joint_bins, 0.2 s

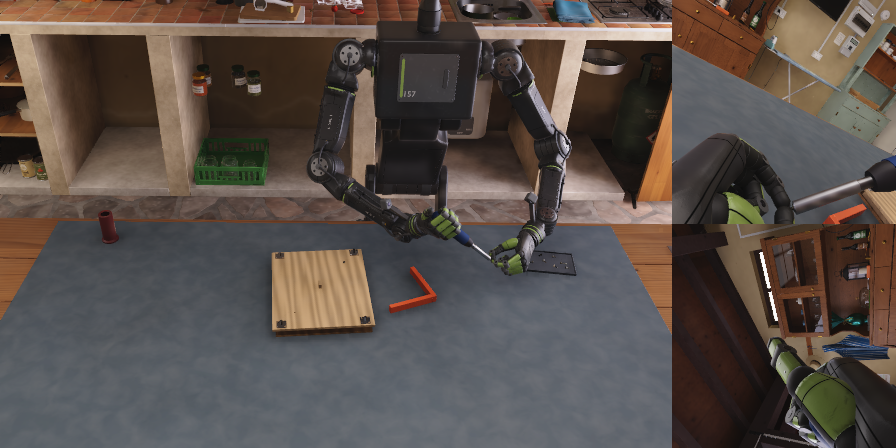R joints 30 15 -67 75 53 55 101, 488 46 272, 6 65 76, 99 -11 1, 0, tips 65 95 80, 22 45 72, 5 44 73, -11 41 73, -29 45 71. L joints 2 36 -24 87 129 -23 -25, 478 156 81, 18 -93 -32, -98 -15 -10, 0, tips 18 -39 106, 19 -52 108, 6 -43 71, -9 -40 63, -21 -39 57. Torso joints 469. Base. Camera 1916 -252 1201, -82 0 -57, 0 100 1

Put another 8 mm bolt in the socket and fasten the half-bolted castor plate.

128 128 128 128 128 128 128 0 128 128 128 128 128 128 128 128 128 128 128 128 128 128 128 133 133 122 126 128 125 136 0 128 128 128 128 128 128 128 128 128 128 128 128 128 128 128 128 128 128 128
